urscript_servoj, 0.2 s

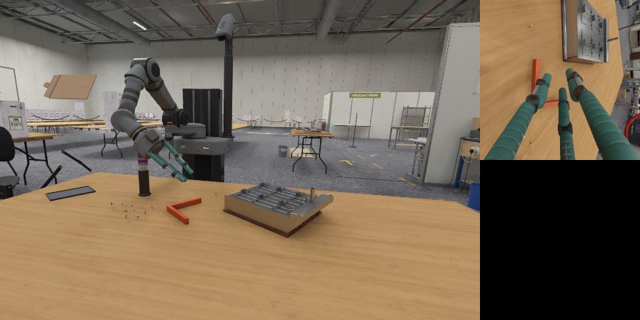R joints 13 -9 41 112 49 66 -95, 566 168 872, 1 77 -64, -33 60 72, 34. Torso joints 682. Base. Camera 1299 503 1086, -97 -18 -19, -19 98 2
servoj([0.2280, -0.1625, 0.7139, 1.9611, 0.8519, 1.1554, -1.6663])
rq_move(188)
set_torso([0.682])
set_base([0.000, 0.000, 0.0000])

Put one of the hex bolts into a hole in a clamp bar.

servoj([0.1681, -0.1858, 0.6267, 2.0436, 0.8553, 0.9937, -1.6304])
